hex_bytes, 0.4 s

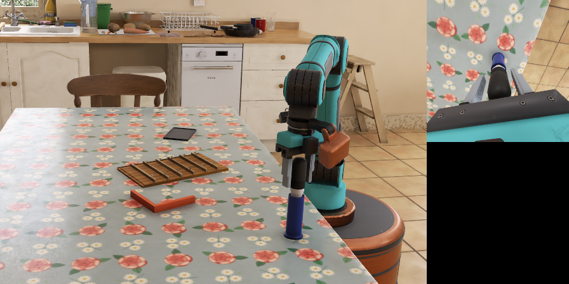R 217 485 1274, 0 100 1, 83 0 56, 56. Base. Camera 1395, 1 30 95, 100 -3 0

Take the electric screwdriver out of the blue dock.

8008048258008008007C6800800800
